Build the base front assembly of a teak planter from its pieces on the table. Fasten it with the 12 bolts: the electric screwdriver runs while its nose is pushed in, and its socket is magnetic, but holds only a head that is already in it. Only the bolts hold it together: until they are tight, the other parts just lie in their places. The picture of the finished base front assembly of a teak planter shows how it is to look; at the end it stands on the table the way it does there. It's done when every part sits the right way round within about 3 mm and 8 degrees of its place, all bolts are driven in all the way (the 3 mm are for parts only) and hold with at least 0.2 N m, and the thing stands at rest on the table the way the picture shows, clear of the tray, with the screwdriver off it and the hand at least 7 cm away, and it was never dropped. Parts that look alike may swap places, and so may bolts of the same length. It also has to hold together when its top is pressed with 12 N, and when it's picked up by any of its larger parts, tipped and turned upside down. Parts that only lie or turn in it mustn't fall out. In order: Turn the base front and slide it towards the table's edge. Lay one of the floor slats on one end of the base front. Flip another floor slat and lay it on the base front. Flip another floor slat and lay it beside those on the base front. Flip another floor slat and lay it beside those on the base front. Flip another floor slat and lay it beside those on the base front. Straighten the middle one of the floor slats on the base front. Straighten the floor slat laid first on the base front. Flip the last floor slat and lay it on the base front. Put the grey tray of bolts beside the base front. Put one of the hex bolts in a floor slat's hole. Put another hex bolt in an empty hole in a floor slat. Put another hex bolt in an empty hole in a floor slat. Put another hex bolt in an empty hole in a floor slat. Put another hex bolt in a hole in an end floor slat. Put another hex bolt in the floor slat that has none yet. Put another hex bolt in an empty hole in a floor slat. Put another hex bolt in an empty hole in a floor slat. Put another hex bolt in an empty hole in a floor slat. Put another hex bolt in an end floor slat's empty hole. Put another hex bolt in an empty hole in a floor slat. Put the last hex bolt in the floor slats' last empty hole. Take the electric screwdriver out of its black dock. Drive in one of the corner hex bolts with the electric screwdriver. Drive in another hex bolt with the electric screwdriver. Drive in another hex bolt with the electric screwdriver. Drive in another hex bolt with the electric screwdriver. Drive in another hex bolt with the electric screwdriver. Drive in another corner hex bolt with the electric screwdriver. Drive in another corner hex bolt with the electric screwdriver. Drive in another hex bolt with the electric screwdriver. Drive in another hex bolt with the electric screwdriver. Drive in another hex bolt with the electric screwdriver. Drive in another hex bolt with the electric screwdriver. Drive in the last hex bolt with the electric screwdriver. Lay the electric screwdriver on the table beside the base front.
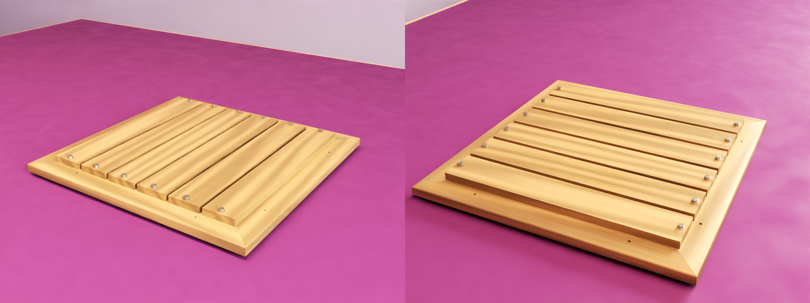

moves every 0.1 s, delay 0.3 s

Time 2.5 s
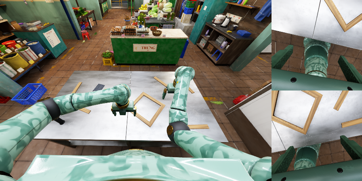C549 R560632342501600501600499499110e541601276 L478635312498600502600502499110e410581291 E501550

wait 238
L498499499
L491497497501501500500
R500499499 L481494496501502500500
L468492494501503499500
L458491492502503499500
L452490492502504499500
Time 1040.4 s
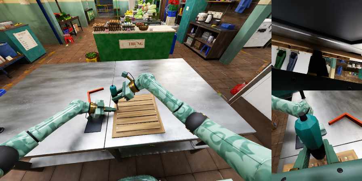C544 R462602337414551494494501600032e560592292 L461636333583551523474500596000e388589256 E494545

hold
hold
hold
hold
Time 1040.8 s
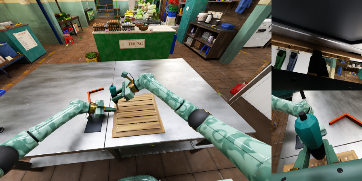C544 R462602337414550494494502600032e564588295 L461636333583551523474500596000e388589256 E494545

hold
hold
hold
hold
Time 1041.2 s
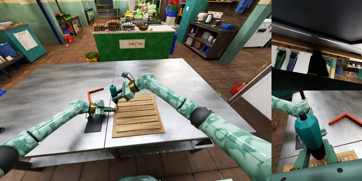C544 R462602337414551494494501600032e565588295 L461636333583551523474500596000e388589256 E494545

hold
hold
hold
hold
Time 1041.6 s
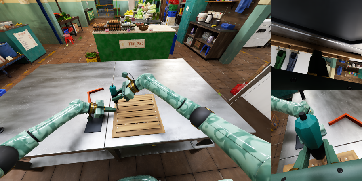C544 R462602337414551494494501600032e565588295 L461636333583551523474500596000e388589256 E494545

hold
hold
hold
hold
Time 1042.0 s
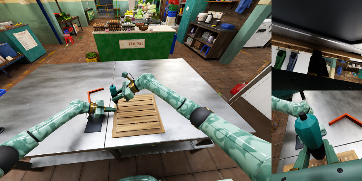C544 R462602337414551494494501600032e565588295 L461636333583551523474500596000e388589256 E494545

hold
hold
hold
hold
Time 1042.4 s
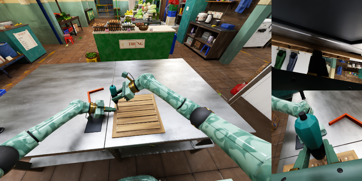C544 R462602337414551494494501600032e565588295 L461636333583551523474500596000e388589256 E494545

hold
hold
hold
hold
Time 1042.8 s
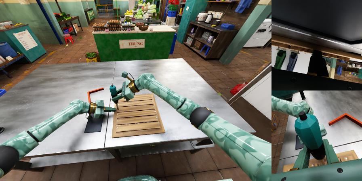C544 R462602337414551494494501600032e565588295 L461636333583551523474500596000e388589256 E494545

hold
hold
hold
hold
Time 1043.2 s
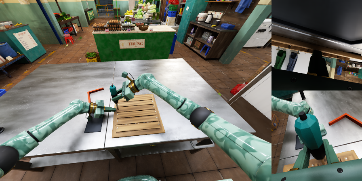C544 R462602337414551494494501600032e565588295 L461636333583551523474500596000e388589256 E494545

hold
hold
hold
hold
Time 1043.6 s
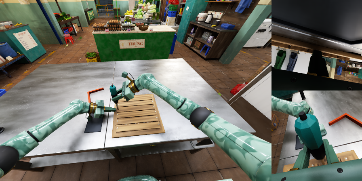C544 R462602337414551494494501600032e565588295 L461636333583551523474500596000e388589256 E494545

hold
hold
hold
hold
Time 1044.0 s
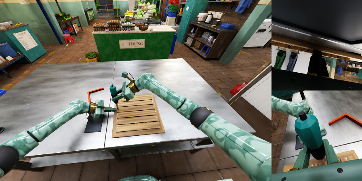C544 R462602337414551494494501600032e565588295 L461636333583551523474500596000e388589256 E494545

hold
R501505501
R501502501
R500496501
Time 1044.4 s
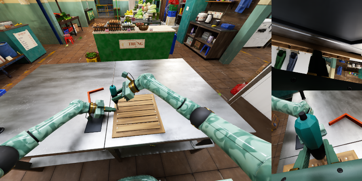C544 R462602337414551494494501600032e565588295 L461636333583551523474500596000e388589256 E494545

R501490501
R501486500
R502483497
R501489491
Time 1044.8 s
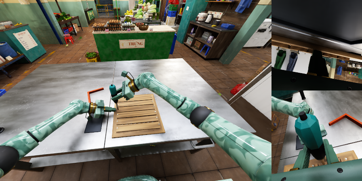C544 R462601336415552494494502600032e565587295 L461636333583551523474500596000e388589256 E494545

R501496483
R501499478
R501500479
R500501483
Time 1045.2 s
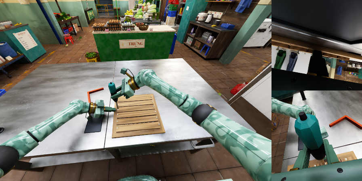C544 R462596334415552495494501600032e566585297 L461636333583551523474500596000e388589256 E494545

hold
R500499497
hold
hold
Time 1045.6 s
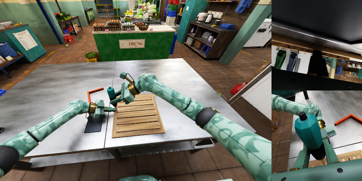C544 R462597326415552495494501600032e570587294 L461636333583551523474500596000e388589256 E494545

hold
hold
hold
hold
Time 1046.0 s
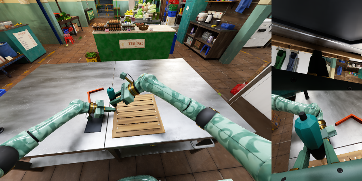C544 R462596326415552494494501600032e570587294 L461636333583551523474500596000e388589256 E494545

hold
hold
hold
hold
